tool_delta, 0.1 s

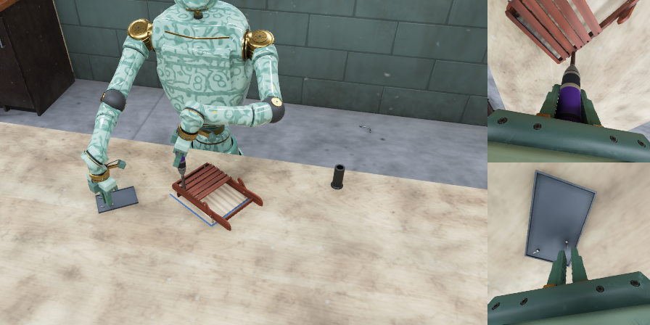R -506 1175 1173, 0 100 0, 78 0 -63, 10. L -235 1009 1207, -35 94 4, -14 -1 -99, 32. Base. Camera 1214, 0 65 76, 100 0 0

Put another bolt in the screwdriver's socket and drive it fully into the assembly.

R500500500 L501500503501500500469
